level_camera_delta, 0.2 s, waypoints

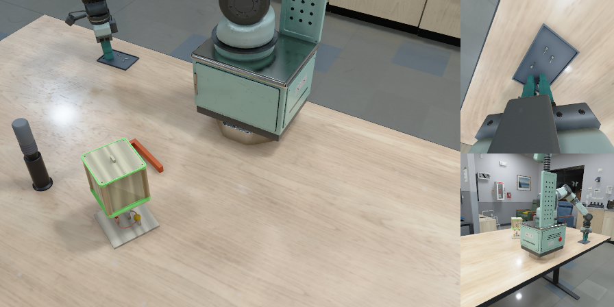R -384 874 1354, 6 100 1, 30 0 -96, 12. Camera 893, 1 70 72, 100 -1 0

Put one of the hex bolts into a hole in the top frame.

R500502499
